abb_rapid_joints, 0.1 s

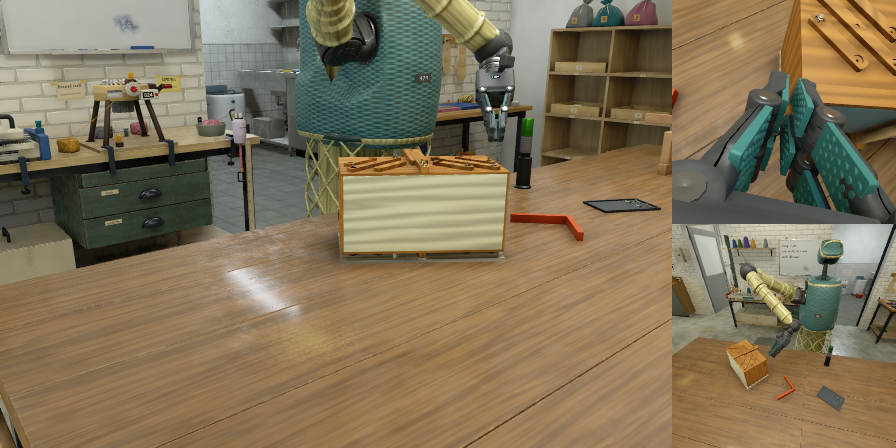R joints 128 35 40 125 63 80 134, 710 -252 220, 52 -48 -70, -70 -71 -3, 6. Torso joints 626. Base. Camera 1552 -1230 387, -79 54 -29, 56 83 -1
MoveAbsJ [127.9,35.3,40.4,125.4,62.6,79.8,134.4], vmax, fine, tool0;
g_MoveTo 6.3;
Set_torso [625.7];
Set_base [0.0,0.0,0.0];

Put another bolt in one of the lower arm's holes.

MoveAbsJ [130.1,37.8,36.6,127.9,57.7,83.2,137.1], vmax, fine, tool0;
g_MoveTo 5.1;
Set_base [0.1,0.0,0.0];
